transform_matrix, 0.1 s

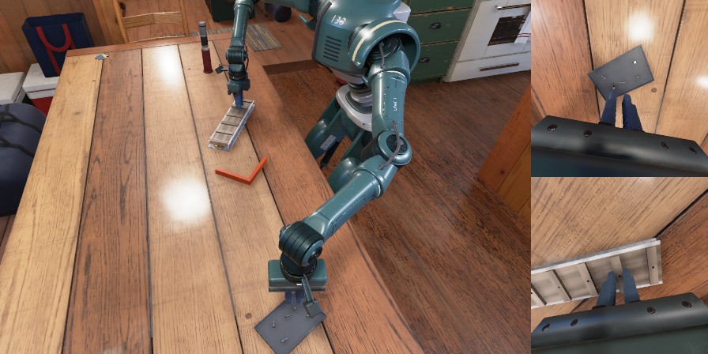R 369 -224 44, 0 1 -100, -52 -85 0, 13. L 433 653 106, 0 -4 -100, 97 -24 0, 11. Base. Camera 585 992 822, -18 -70 -69, -97 26 0
right matrix: 0.851 -0.525 -0.005 0.369 -0.525 -0.851 0.006 -0.224 -0.007 -0.002 -1.000 0.044; gripper: 0.013
left matrix: 0.241 0.971 -0.005 0.433 0.970 -0.241 -0.035 0.653 -0.036 0.004 -0.999 0.106; gripper: 0.011
base: 0.000 0.000 0.000

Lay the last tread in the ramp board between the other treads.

right matrix: 0.852 -0.524 -0.005 0.369 -0.524 -0.852 0.006 -0.224 -0.007 -0.003 -1.000 0.044; gripper: 0.009
left matrix: 0.244 0.970 -0.004 0.436 0.970 -0.244 -0.007 0.661 -0.007 -0.003 -1.000 0.104
